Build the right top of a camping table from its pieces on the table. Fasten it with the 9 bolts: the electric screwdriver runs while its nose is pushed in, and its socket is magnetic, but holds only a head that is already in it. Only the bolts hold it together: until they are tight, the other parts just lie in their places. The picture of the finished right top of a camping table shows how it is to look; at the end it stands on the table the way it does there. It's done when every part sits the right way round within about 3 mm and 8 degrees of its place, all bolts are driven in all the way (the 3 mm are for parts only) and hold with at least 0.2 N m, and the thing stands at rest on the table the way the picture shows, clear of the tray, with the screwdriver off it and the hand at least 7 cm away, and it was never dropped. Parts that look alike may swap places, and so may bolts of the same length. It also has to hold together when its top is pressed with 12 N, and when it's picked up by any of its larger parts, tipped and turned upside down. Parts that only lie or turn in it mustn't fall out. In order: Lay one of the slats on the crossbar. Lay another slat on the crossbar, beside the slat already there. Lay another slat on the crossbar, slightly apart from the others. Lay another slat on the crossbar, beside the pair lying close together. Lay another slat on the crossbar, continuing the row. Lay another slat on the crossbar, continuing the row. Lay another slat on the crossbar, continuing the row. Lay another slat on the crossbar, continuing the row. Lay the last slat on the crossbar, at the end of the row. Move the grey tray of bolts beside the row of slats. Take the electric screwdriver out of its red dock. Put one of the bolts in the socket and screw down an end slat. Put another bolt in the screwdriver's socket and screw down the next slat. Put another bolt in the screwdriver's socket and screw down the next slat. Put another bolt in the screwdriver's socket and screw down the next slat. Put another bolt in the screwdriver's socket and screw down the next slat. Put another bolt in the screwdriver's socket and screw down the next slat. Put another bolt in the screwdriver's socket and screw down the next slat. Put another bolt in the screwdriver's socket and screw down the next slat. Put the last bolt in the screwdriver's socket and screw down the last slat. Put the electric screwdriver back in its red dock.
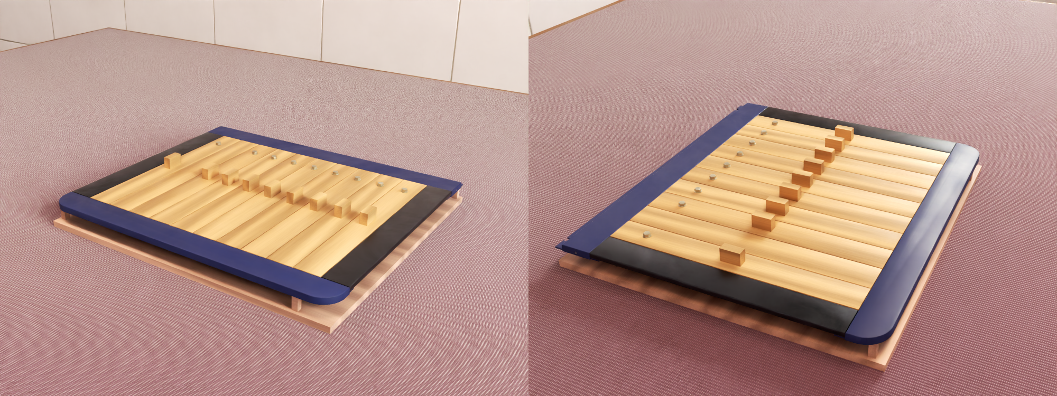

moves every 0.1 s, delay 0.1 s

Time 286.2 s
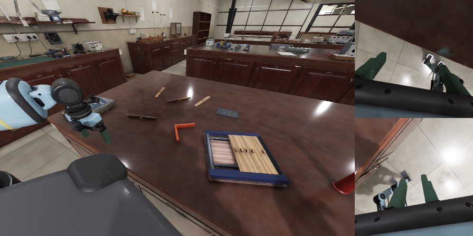C539 R614596196500600499552500415031e599537121 L417597339500600501595500468109e363542284 E538539

L513512549505497499460e514506537
L514513550505497499460
L514512551506497499470
L513513550506497499500
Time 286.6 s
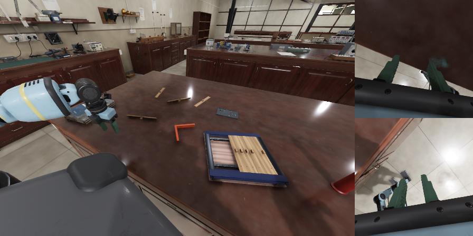C539 R614597197500600499552500415031e599538121 L423603359502600507596500472051e369545299 E538539

L514512551506497499500
L515513554506497499500
L515513553506497499500
L514513552506497499500
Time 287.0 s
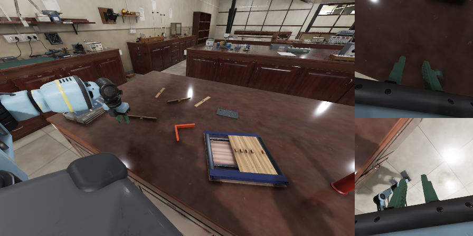C539 R614597197500600499552500415031e599538121 L430608381503599515597501477036e379546314 E538539

L513512551506497499500
L514513550505497499500
L512515544505498499500
L509518534504498499500
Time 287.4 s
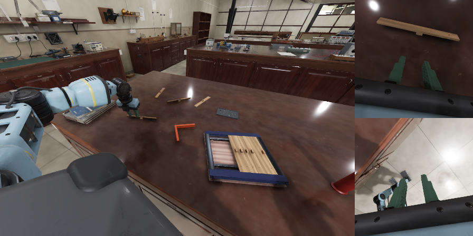C539 R614597197500600499552500415031e599538121 L436614403504598522598500481036e393549327 E538539

L505517521
L502513509502499500500
L500508503
hold
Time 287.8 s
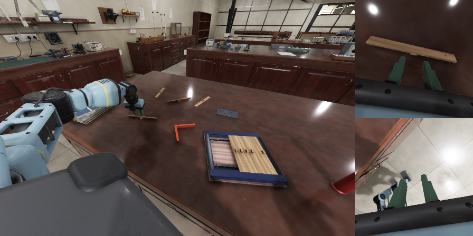C539 R614597197500600499552500415031e599538121 L439621413504597525599500483036e402553332 E538539

hold
hold
hold
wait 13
L500503500
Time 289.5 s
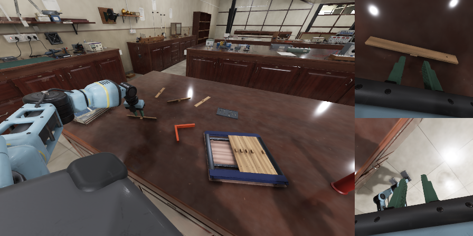C539 R614597197500600499552500415031e599538121 L439622413504597526599500483036e402553332 E538539

L500510500
L500515499
L500517499
L500514501
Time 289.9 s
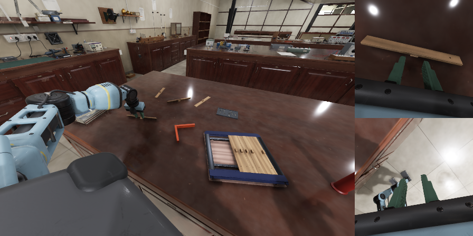C539 R614597197500600499552500415031e599538121 L439627413504597526599500483036e402554333 E538539

L500508503
L501502505
L501498508
L502497511
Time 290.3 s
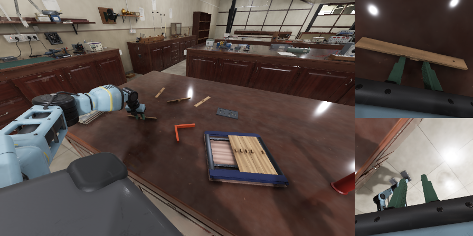C539 R614597197500600499552500415031e599538121 L439630415504597526599500483036e404556333 E538539

L502498512
L502498512
L501496510
L501493508e509496505
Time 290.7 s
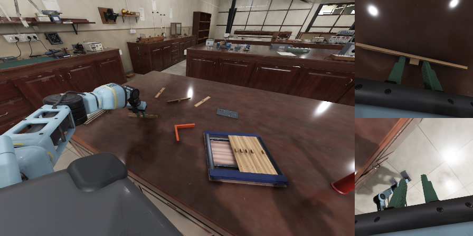C539 R614597197500600499552500415031e599538121 L440628420504597526599500483036e410557336 E538539

L501490509
L502488511
L502490511
L501493509
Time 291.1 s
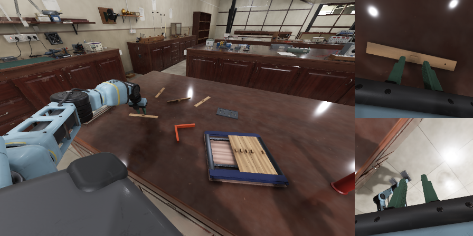C539 R614597197500600499552500415031e599538121 L441624424504597526599500483036e414556338 E538539

hold
hold
hold
hold
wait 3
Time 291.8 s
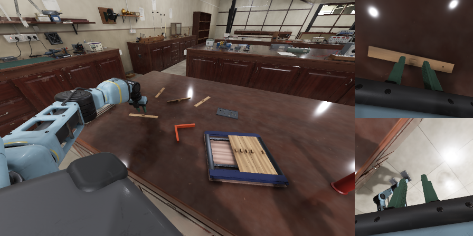C539 R614597197500600499552500415031e599538121 L441623426504597526599500483036e417555339 E538539

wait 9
L500502500
L500507500
L500512500
L500517500
L500515501500500499500
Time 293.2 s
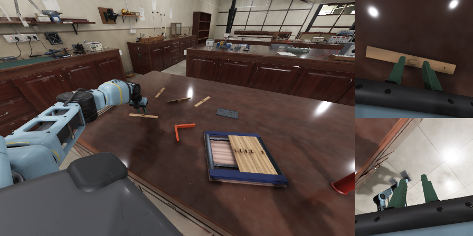C539 R614597197500600499552500415031e599538121 L441626426504597526599500483036e418557339 E538539

L500510500
L501505500
hold
hold
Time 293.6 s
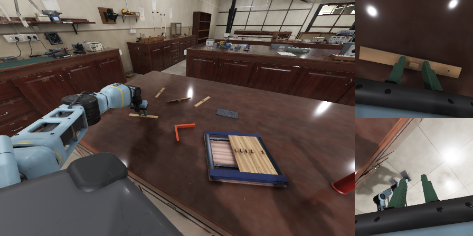C539 R614597197500600499552500415031e599538121 L441630426505597526599500483036e420559339 E538539

L499500500500500500464
hold
hold
hold
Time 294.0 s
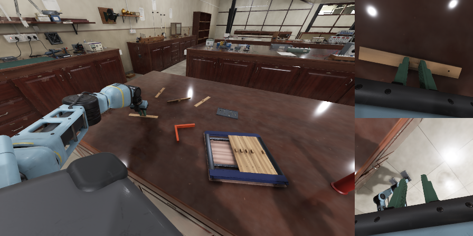C539 R614597197500600499552500415031e599538121 L441631426505597526599499483018e420559339 E538539

hold
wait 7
L500496500
L500490500
L500481500
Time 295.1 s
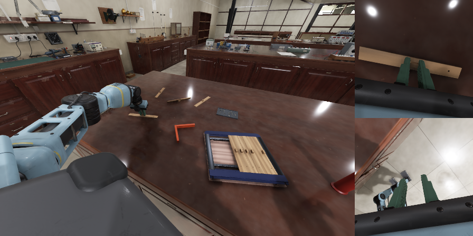C539 R614597197500600499552500415031e599538121 L441629426505597526599500483017e419559339 E538539

L501471500
L507470497499502500500
L516476491499505500500
L528485483500509500500e487489497
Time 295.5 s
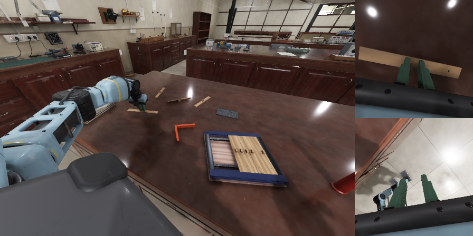C539 R614597197500600499552500415031e599538121 L443618425505597525598499481017e416555339 E538539

L537494476500513500500
L543499472500515500500
L545500472500515500500
L546501472499515500500
